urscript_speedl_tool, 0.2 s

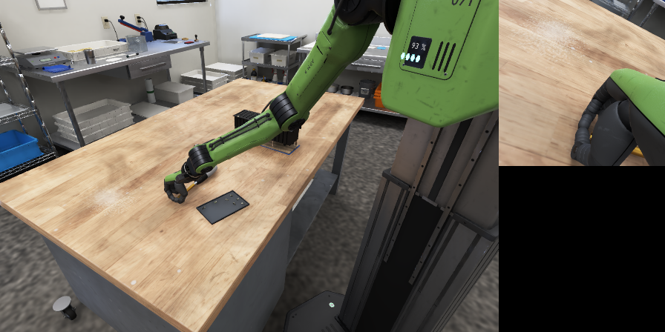R -254 607 725, -12 99 -11, -79 -2 61, 0, tips 18 38 106, 19 51 108, 6 45 64, -10 42 57. Base. Camera 606, 0 54 84, 100 0 0

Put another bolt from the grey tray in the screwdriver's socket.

speedl(in_tool([-0.011, -0.002, 0.002, 0.00, 0.00, 0.00]), a=5)
rq_move(255)
set_thumb([0.000, 0.000, 0.000])
set_index([0.000, 0.000, 0.000])
set_middle([0.000, 0.000, 0.000])
set_ring([0.000, 0.000, 0.000])
set_base([0.000, 0.000, 0.00])
